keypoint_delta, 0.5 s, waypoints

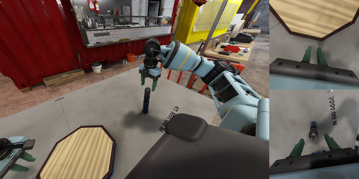R 78 306 426, 0 100 0, 68 -1 -73, 70. L -426 455 97, 0 100 0, 3 0 -100, 20. Base. Head -41 38. Camera 545, 0 62 79, 100 0 0

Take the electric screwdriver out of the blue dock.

R502522501501499501497499498 L498459500502500500503500500 B499500500 E501500
